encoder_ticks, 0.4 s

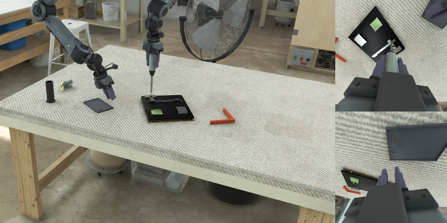R joints -31 15 -5 93 -32 -38 133, 218 -199 828, 21 31 -93, -98 12 -18, 23. L joints 72 -1 -113 83 -66 -16 85, 359 -44 1002, 0 1 -100, -100 0 0, 35. Torso joints 683. Base. Camera 1497 -1484 1663, -52 73 -45, 80 60 6
1693,2214,1992,3101,1685,1617,3563,23,2864,2035,759,2996,1295,1867,3017,35,683,0,0,2048

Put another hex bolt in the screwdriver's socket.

1734,2183,2061,3042,1563,1585,3721,23,2865,2036,760,2998,1293,1868,3018,0,683,0,0,2048
